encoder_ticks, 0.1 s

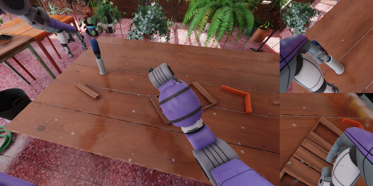R joints 67 1 -40 90 -20 -115 79, 556 -77 39, 3 -5 -100, 59 -81 6, 4, tips 17 33 106, 18 61 108, 7 44 74, -10 41 66. L joints 144 75 -109 93 93 -56 4, 560 392 226, 1 0 -100, -97 23 -1, 61, tips 15 -17 127, 23 -92 128, 6 -93 126, -10 -41 64. Torso joints 365. Base. Head 13 50. Camera 180 17 480, 63 14 -77, 22 -97 0
2807,2055,1591,3068,1822,734,2947,4,17,33,106,18,61,108,7,44,74,-10,41,66,3689,2906,812,3109,3111,1407,2096,61,15,-17,127,23,-92,128,6,-93,126,-10,-41,64,365,0,0,2048,2195,2618

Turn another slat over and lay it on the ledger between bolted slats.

2807,2055,1591,3068,1821,734,2947,4,17,33,106,17,61,108,7,43,74,-10,41,66,3660,2922,807,3124,3105,1440,2083,27,16,-37,122,22,-79,128,6,-82,125,-10,-41,61,365,0,0,2048,2193,2618
